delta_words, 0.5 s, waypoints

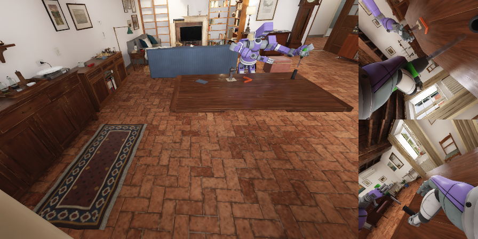R 1133 575 1968, 96 26 13, 13 0 -99, 70, tips 15 4 124, 21 89 125, 4 90 125, -13 90 121. L 1435 509 1840, -23 12 -97, 97 -9 -24, 0, tips 14 -39 123, 18 -47 124, 7 -40 76, -10 -39 73. Base. Camera 1571, -3 59 81, 100 5 0

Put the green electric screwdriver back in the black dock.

R right 0 open 1t500500500i500500500m500500500r500500500 L left 5 down 17 away 4 tipaway 1t509475489i505524487m500499495r500499493 B500500500
